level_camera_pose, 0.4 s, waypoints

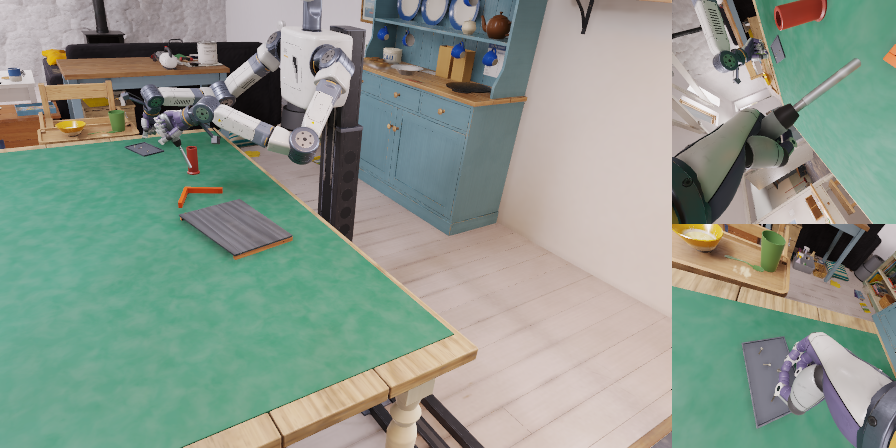R -768 685 1981, -20 96 -21, -19 17 97, 0, tips 18 41 105, 19 53 107, 7 45 63, -10 43 56, -22 41 51. L -568 529 1537, -80 45 -39, 36 -16 -92, 0, tips 35 -64 103, 20 -38 68, 5 -37 68, -9 -33 63, -22 -32 60. Base. Camera 733, 3 46 89, 100 -6 0
R308671745480596479481517597000t500500500i500500500m500500500r500500500l500500500 L358632634420545461536484408000t500500500i500500500m500500500r500500500l500500500 B500500500

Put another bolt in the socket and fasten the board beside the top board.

R314670737491593463455530584000t501514491i503487490l501499501 L362633637439557445556482419000t499498499i501492488m500492488r499491492l500490488
